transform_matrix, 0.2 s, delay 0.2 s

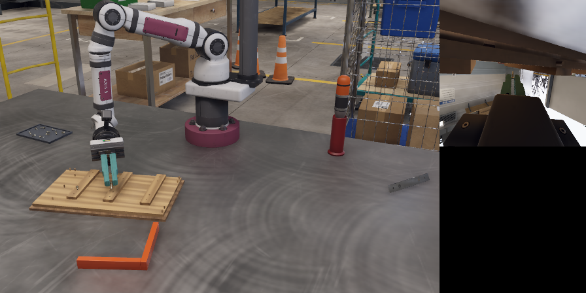R 436 -52 810, 74 62 -26, -64 77 0, 6. Camera 1176 582 1318, -82 -39 -41, -42 91 -1
matrix: -0.195 -0.644 0.740 0.436 -0.164 0.765 0.622 -0.052 -0.967 0.000 -0.255 0.810; gripper: 0.006

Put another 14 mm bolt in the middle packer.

matrix: -0.197 -0.644 0.739 0.435 -0.167 0.765 0.622 -0.051 -0.966 -0.001 -0.258 0.806; gripper: 0.000
